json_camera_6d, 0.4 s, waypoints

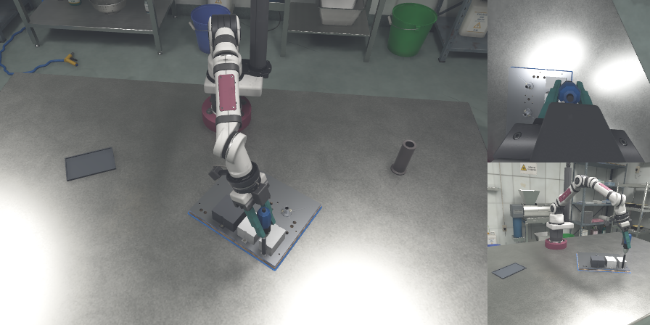R 50 146 932, 32 74 59, -60 64 -48, 30. Camera 965, 0 -65 -76
{"arm": {"position": [0.050, 0.146, 0.932], "rotation": [0.735, 0.201, -0.647, -0.599, 0.639, -0.482], "gripper": 0.030}}

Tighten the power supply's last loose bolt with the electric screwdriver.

{"arm": {"position": [0.044, 0.130, 0.903], "rotation": [0.735, 0.203, -0.646, -0.600, 0.638, -0.483], "gripper": 0.000}}
